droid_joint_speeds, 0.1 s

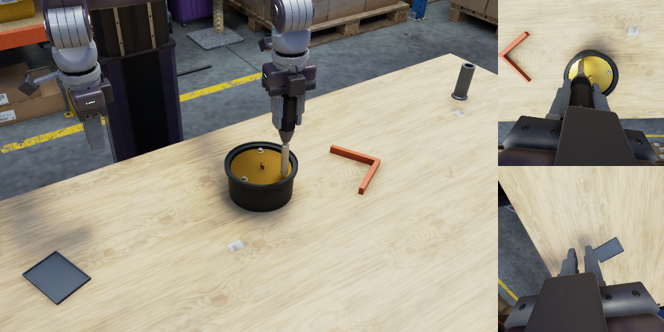R joints 14 32 42 88 0 19 -100, 413 -276 990, -2 0 -100, 100 -7 -2, 16. L joints -13 65 3 78 -1 34 -1, 536 84 981, 1 1 -100, -24 -97 -1, 34. Torso joints 889. Base. Camera 1207 -425 1517, -67 41 -62, 53 85 0

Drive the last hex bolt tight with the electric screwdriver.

[0.00, 0.00, 0.00, 0.00, 0.00, 0.00, 0.00, 0.83, 0.00, 0.01, 0.00, -0.01, 0.00, -0.01, 0.00, 0.75, 0.000, 0.000, 0.000, 0.00]
